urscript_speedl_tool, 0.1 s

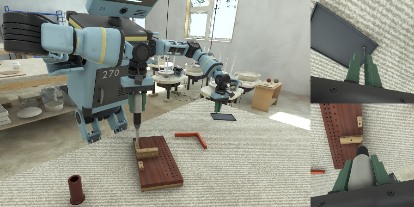R -58 284 661, 0 100 0, -93 0 -37, 35. L 427 488 1145, 0 100 -1, -94 0 -33, 10. Base. Camera 1303, 1 37 93, 100 -4 0

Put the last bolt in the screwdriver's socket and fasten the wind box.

speedl(in_tool([0.017, 0.011, 0.020, 0.00, 0.00, 0.00]), a=5) # right
rq_move(253) # right
speedl(in_tool([0.000, 0.000, 0.000, 0.00, 0.00, 0.00]), a=5) # left
rq_move(232) # left
set_base([0.000, 0.000, 0.00])
